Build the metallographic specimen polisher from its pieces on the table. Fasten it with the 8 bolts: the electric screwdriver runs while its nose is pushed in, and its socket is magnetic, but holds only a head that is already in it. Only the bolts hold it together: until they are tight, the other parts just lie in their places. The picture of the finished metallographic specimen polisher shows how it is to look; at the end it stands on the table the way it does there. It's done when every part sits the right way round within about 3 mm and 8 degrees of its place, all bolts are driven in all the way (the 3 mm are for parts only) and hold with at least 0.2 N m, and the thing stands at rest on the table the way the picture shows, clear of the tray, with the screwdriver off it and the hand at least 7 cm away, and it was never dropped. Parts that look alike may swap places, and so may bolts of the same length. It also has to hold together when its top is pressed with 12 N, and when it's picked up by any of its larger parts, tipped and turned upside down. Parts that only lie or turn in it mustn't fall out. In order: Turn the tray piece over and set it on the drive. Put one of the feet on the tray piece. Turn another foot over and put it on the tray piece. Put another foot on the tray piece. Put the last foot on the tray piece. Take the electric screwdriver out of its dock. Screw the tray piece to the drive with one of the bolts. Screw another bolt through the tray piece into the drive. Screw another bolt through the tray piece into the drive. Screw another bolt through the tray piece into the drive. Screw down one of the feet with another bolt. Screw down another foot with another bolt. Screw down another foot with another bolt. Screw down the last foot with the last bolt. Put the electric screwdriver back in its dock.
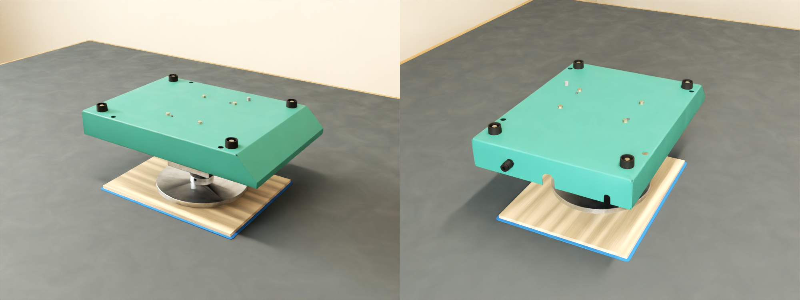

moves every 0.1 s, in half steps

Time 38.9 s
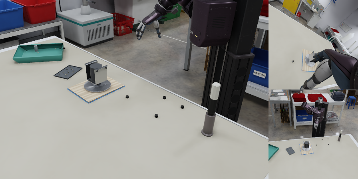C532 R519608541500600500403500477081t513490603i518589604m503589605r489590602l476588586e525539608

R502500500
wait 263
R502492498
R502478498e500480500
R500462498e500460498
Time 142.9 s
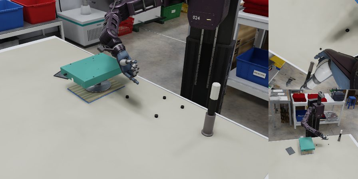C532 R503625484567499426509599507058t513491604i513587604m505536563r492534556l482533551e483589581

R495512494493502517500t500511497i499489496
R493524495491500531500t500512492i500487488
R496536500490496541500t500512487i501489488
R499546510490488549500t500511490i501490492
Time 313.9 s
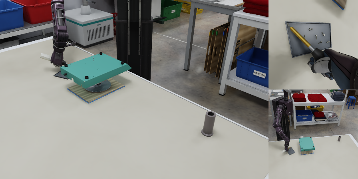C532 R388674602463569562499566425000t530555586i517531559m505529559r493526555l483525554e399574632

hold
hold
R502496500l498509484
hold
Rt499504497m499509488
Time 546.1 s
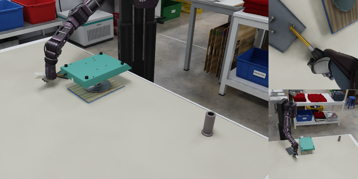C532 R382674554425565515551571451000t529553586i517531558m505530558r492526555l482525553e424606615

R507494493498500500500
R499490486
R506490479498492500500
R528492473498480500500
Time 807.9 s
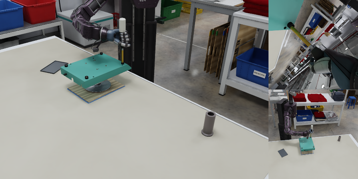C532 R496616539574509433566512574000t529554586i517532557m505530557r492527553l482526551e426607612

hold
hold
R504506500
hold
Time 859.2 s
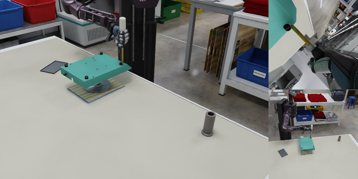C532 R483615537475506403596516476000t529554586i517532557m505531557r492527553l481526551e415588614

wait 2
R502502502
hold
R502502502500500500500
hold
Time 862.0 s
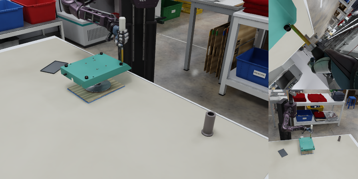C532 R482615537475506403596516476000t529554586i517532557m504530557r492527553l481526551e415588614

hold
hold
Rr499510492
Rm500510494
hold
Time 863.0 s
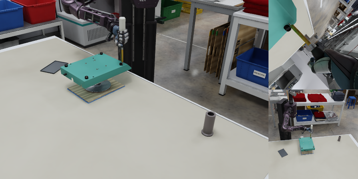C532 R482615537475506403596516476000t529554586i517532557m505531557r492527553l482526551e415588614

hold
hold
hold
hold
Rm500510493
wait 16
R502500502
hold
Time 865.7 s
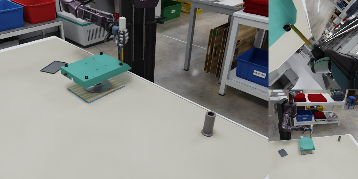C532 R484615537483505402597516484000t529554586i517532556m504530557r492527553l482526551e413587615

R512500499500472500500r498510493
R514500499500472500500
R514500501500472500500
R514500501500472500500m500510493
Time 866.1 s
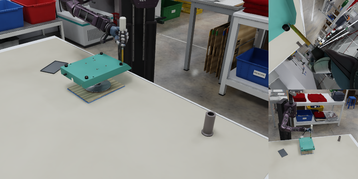C532 R487615536506505400598516507000t529554586i517532556m504530556r492527553l481526551e412585617

R514498503500472498500
R518498502500472500500
R512500501500476502500
R506500501500476500500
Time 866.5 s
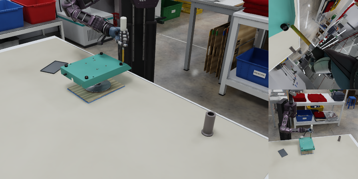C532 R490615537526506404595516527000t529554586i517532557m505530556r492527553l481526551e414597622

R506500503498480500500
Rr499510492
hold
hold
hold
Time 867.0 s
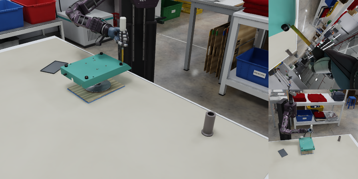C532 R491615537534506406592516535000t529554586i517532557m505530556r492527553l482526551e417604624

Rm500510494
hold
hold
hold
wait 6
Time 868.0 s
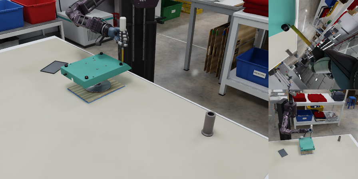C532 R491615537534506406592516535000t529554586i517532557m505530557r492527553l482526551e417604624

hold
hold
Rr499510492
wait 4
Rm499510493
hold
hold
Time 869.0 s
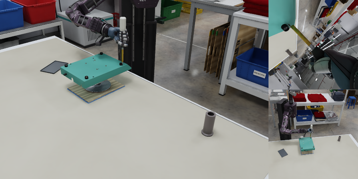C532 R491615537534506406592516535000t529554586i517532557m504530557r492527553l482526551e417604624

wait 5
Rr499511493
R504496502
R504494502
R504494504
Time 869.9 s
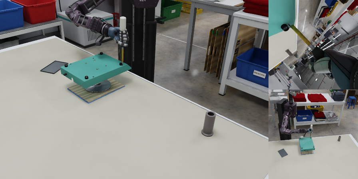C532 R491615537534506406592516535000t529554586i517532557m504530557r492527553l482526551e417604624

R504492504
Rm500510493r499510492
hold
hold
hold
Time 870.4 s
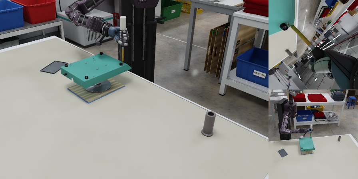C532 R491614537534505406592516535000t529554586i517532556m505530557r493527553l482526551e417604624

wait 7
Rr498510492
hold
hold
hold
hold
hold
Rl500509488
Rm500510493
hold
hold
hold
hold
hold
hold
Rl500509489
Rr499511493
Rm500510494
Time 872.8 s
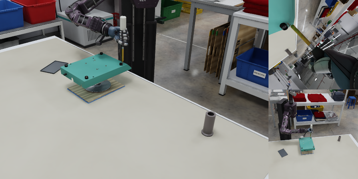C532 R491614537534505406592516535000t529554586i517532556m505530557r492527553l482526550e417604624

Rl499509489
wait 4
R502498500m499510493
hold
R500500498r499510492
R500500498
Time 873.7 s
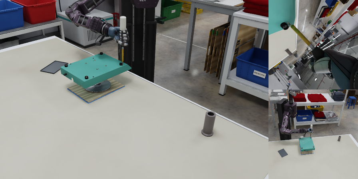C532 R491614537534505406592516535000t529554586i517532556m504530557r492527553l482526551e417604624

hold
R502500500
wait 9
Rr498510493
hold
hold
R502500502
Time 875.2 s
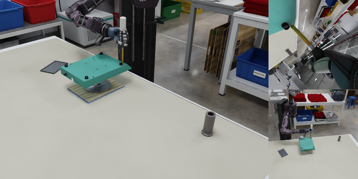C532 R491614537534505406592516535000t529554586i517532556m504530557r492527553l482526551e417605624

R502502502
Rr499510492
hold
R502502502
hold
R502500502
hold
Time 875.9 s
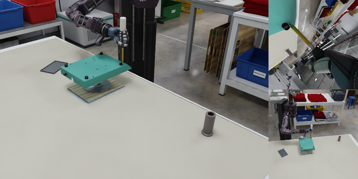C532 R491615537534505406592516535000t529554586i517532557m504530557r492527553l482526551e418605624

R504498500
R504498502
R504498504m500510494
hold
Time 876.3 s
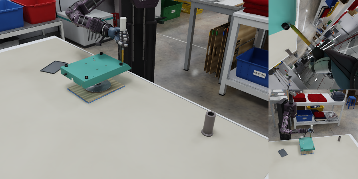C532 R491615537534505406592516535000t529554586i517532556m505530557r492527553l482526551e417604624

R502498504
R500500504
hold
R500500500
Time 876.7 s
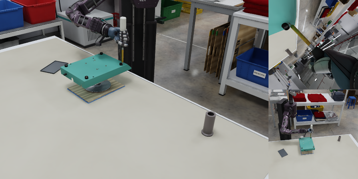C532 R491615537534505406592517535000t529554586i517532557m505530557r492527553l482526551e417605624

hold
R502498500502500500500
R504498500
hold
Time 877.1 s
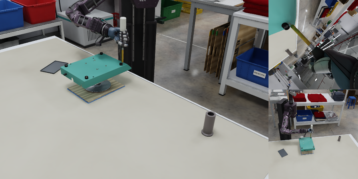C532 R491615536535505406592516535000t529554586i517532556m505530557r492527553l482526551e418604624

R504498504
hold
R502498504m500510493
hold
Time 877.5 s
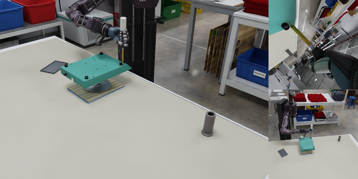C532 R491615537535505406592516535000t529554586i517532556m505530557r492527553l482526551e417604624

R500500502
hold
hold
hold
hold
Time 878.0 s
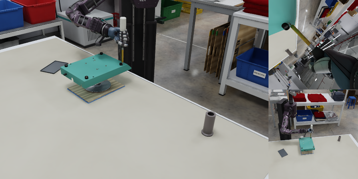C532 R491615537535505406592516535000t529554586i517532557m505530557r492527553l482526551e418605624

Re485468489
hold
hold
hold
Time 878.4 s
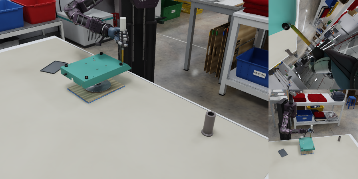C532 R491615537534505406592516535000t529554586i517532556m505530557r492527553l482526551e416600622

Rm499510493r499511493
hold
hold
hold
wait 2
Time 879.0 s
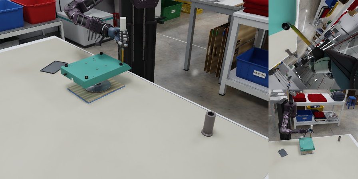C532 R491615537535505406592516535000t529554586i517532556m504530557r492527553l482526551e416601622

hold
Rl500509490
hold
hold
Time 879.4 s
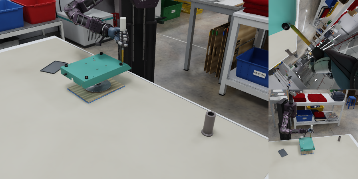C532 R491615537535505406592516535000t529554586i517532557m504530557r492527553l482527551e416601622

Rl500509489
hold
hold
Rr498510492
hold
hold
Rr499510492
hold
Rl499509489
Rm500510493
hold
hold
hold
hold
Ri500507492
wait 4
Ri501506491
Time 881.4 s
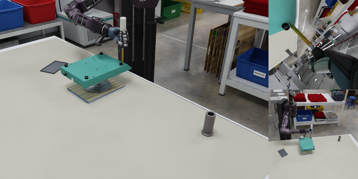C532 R491615537535505406592516535000t529554586i517532557m505530557r492527553l481527551e416601622

hold
Rl499509488
hold
hold
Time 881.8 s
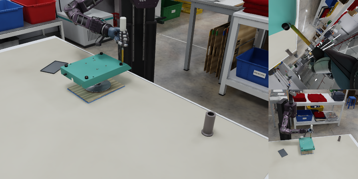C532 R491615537535505406592516535000t529554586i517532557m505530557r492527553l481526551e416601622

hold
Rr499510492
hold
hold
hold
hold
hold
Rl500509489
hold
Ri500506491
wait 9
R504498502m500510494
R504498502502496500500
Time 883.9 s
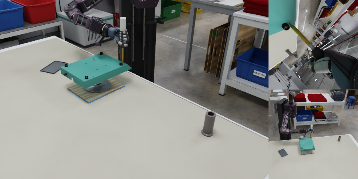C532 R491615537535505406592516535000t529554586i517532557m505530557r492527553l482526551e416600622

R506498501502488500500
R508498503500482500500
R511498505500480500500
R511498505500480500500
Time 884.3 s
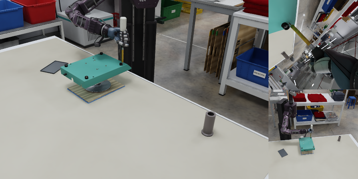C532 R493615537545505411588517545000t529554586i517532557m505530557r492527553l482526551e418603621

R509498505500478500500
R509498505502478500500
R508498503502480500500
R509498505500480500500
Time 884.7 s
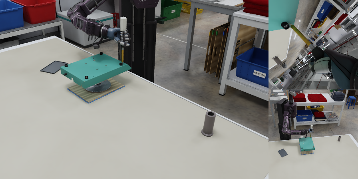C532 R494615538557505418580516557000t529554586i517532557m505531557r492527553l482526551e421605618

R509498507500480500500
R509500505502480500500m499510493
R509500505502480500500
R509500507500478500500
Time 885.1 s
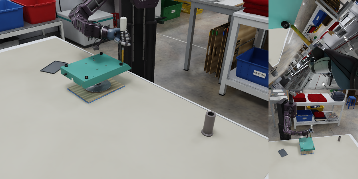C532 R496615539570505429569516570000t529554586i517532556m504530557r492527553l482526551e424606615

R509500507500478500500
R509498505500480500500
R507498507500480500500
R507498507502482500500
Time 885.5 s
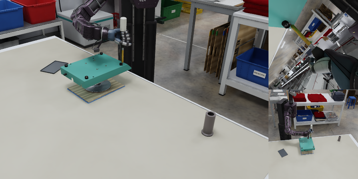C532 R498615541581505441557517580000t529554586i517532556m504530557r492527553l482526551e428606610

R506500503
hold
R502500502500500500500
hold
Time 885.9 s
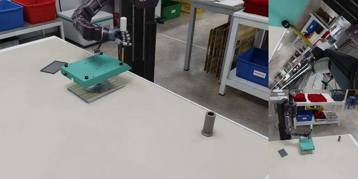C532 R498615542584505445553516583000t529554586i517532556m504530557r492527553l482526551e429606609

hold
hold
Re492488499
Rr498510493l499509489
hold
